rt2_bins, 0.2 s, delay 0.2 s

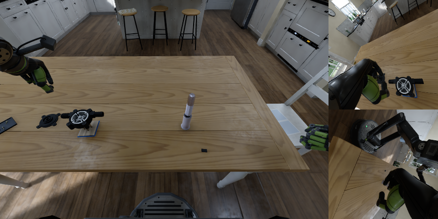R 360 -534 147, 72 44 -54, -65 70 -30, 10, tips 18 29 106, 18 65 108, 6 43 74, -10 41 66, -21 39 59. L 461 394 289, 0 1 -100, -86 -50 0, 9, tips 17 -30 106, 17 -65 108, 6 -43 74, -10 -40 66, -22 -39 60. Base. Head 0 50. Camera 98 -6 599, 64 0 -77, 0 -100 0

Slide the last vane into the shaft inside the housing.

0 128 128 128 128 128 128 228 128 128 128 128 128 128 128 128 128 128 128 128 128 128 128 128 128 128 128 128 128 230 128 128 128 128 128 128 128 128 128 128 128 128 128 128 128 128 124 128 128 128
